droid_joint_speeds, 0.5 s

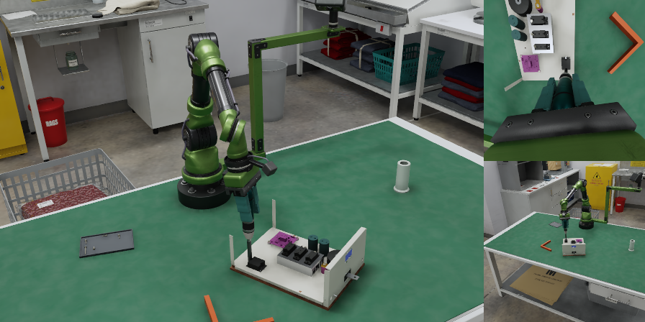R joints 2 14 -10 104 -7 67 109, 407 -49 176, 13 10 -99, 58 -81 -1, 31. Camera 1417 -569 905, -79 40 -46, 47 88 -4

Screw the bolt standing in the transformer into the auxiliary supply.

[0.00, 0.01, 0.00, 0.02, 0.01, -0.03, 0.00, 1.00]
